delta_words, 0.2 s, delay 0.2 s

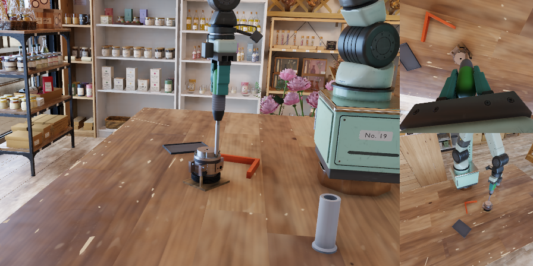R 55 167 1068, 0 100 0, 29 0 -96, 33. Camera 430, 1 26 97, 100 -3 0

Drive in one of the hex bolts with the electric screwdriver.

R down 5 tipaway 0 close 10
